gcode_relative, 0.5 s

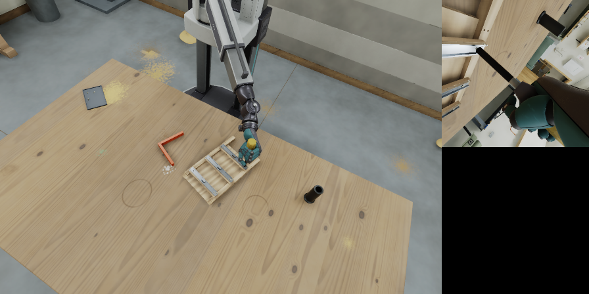R 669 508 143, 97 -18 -14, 15 96 -22, 0, tips 36 64 102, 19 32 73, 5 29 74, -8 26 68, -20 28 67. Base. Camera 1121 610 943, -50 -21 -84, -49 87 7

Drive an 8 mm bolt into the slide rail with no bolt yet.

M100 (index) 1.0 -0.5 -0.1
